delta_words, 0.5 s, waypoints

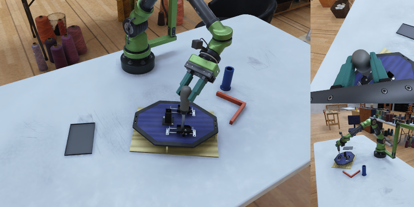R 91 543 623, -54 57 -62, -76 0 66, 34. Camera 768, -1 68 73, 100 1 0

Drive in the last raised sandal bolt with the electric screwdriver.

R down 6 tipaway 0 close 34
